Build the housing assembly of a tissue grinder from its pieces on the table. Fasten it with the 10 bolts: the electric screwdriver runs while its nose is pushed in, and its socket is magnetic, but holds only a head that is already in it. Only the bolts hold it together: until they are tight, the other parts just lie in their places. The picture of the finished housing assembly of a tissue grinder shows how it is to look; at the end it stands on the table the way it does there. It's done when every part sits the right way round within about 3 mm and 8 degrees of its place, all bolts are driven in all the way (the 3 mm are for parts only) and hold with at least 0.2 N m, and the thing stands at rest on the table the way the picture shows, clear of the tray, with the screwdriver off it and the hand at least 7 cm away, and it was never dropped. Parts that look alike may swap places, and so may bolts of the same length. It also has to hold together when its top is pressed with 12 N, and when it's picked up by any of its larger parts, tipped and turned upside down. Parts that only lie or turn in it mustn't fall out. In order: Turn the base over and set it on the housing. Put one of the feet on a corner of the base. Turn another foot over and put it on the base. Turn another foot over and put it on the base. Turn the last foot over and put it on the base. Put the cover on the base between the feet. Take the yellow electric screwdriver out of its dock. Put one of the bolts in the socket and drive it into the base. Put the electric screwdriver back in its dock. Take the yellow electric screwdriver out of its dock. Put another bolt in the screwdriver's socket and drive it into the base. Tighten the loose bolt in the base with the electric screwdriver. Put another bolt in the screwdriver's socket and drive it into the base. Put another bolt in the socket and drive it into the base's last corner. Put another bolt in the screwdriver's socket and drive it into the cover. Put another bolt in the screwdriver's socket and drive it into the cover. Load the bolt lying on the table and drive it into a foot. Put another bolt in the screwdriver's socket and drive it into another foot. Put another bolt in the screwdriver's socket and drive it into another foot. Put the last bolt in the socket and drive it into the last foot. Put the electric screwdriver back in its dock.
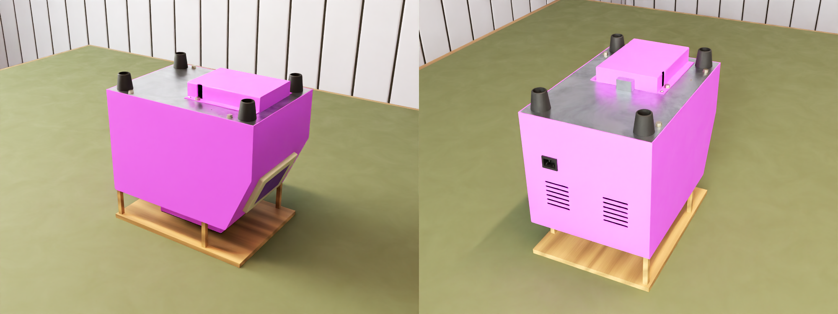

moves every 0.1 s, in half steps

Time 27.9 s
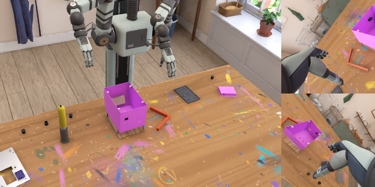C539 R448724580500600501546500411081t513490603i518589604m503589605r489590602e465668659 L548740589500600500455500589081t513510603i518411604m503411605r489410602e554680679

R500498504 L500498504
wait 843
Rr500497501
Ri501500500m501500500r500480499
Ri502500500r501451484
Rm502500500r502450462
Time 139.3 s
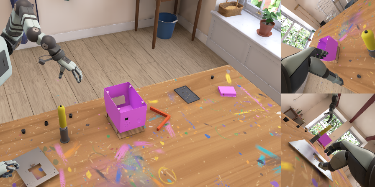C539 R380793460549574545554433551032t513516605i520560605m506561605r491534556e306752469 L428740559500600500403500523081t513510603i518411604m503411605r489410602e364680622

hold
hold
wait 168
Rt500498500i500504501m499497499
Rt500490501i498513502m499486490
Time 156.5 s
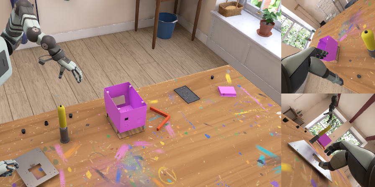C539 R380793460549574545554433551031t513517605i520561606m505560605r491534556e305751469 L428740559500600500403500523081t513510603i518411604m503411605r489410602e363680622

Rt500480500i495522500m499479476
Rt500476498i494523497m500481464
Rt500482497i495515497m501492471
Rt500490498m501498486
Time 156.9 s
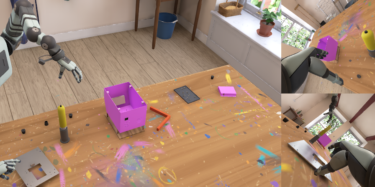C539 R380793460549574545554433551056t513494604i514587604m505537569r491534556e305751469 L428740559500600500403500523081t513510603i518411604m503411605r489410602e363680622

Rm500499494
Rm500499496
hold
Rm500500499
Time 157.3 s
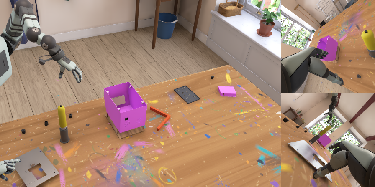C539 R380793460549574545554433551061t513489603i513589604m505536563r491534556e305751469 L428740559500600500403500523081t513510603i518411604m503411605r489410602e363680622

hold
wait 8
R503496508t500503501i499497501
R503494510498502502500t500507501i499493501
R501490508496506504500t500510501i500490501e510468497
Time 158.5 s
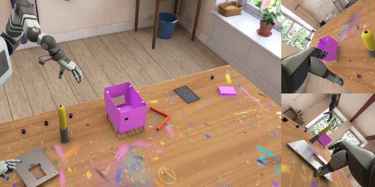C539 R381793461549575544556434551053t513495604i512583605m505536563r491534556e306750469 L428740559500600500403500523081t513510603i518411604m503411605r489410602e363680622

R501490510496508504500t500511500i500490500
R501494510496508504500t500510500i500490500
R499494508496508504500t500510500i500490500
R497496508496508504500t500511500i500490500
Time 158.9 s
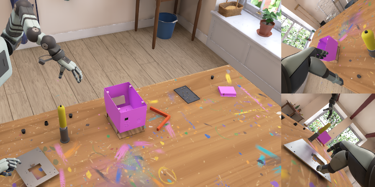C539 R381792462549578540560437549033t513508605i513570605m505536563r491534556e310742468 L428740559500600500403500523081t513510603i518411604m503411605r489410602e363681622

R497496508497508506500t500511500i500490500
R497496506497508506500t500510500i500489500
R499496506496508504500t500508500i500495500e504464504
R501496508497510506500t500502500i500496500 Le504500496
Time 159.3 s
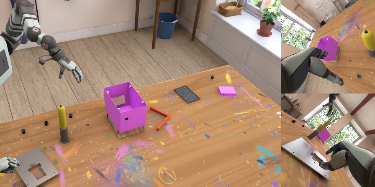C539 R382791462549580535566440546017t513519605i513560605m505536562r491534556e312733469 L428740559500600500403500523081t513510603i518411604m503411605r489410602e364680622

R503496514493518513500t500503500e516432514
R508496515490528517500t500506499i501492499m500500499r500500499e521410524
R510494517486534522500t501515496i502483495m500500497r500500497
R510498521487540528500t499500500i500501500m500501500r501500500
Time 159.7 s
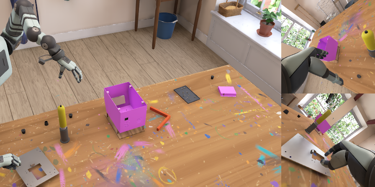C539 R384791465543589519582454534002t513528603i514548603m505536561r491534554e317715474 L428740559500600500403500523081t513510603i518411604m503411605r489410602e364680622

R515498523489546531500t500495501m500500501r500500501
R518500522492548535500
R518500522494548535500
R516500522498548534500t500499500
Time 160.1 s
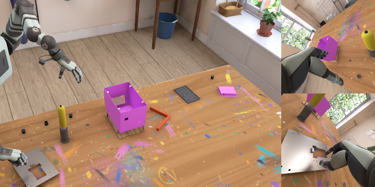C539 R387792469522598502598478503014t513521604i513557605m505537562r491534555e330696489 L428740559500600500403500523081t513510603i518411604m503411605r489410602e364680622

R518500520502548534500
R520500518504548536500
R520500518506548536500
R518502518510548533500e546490569
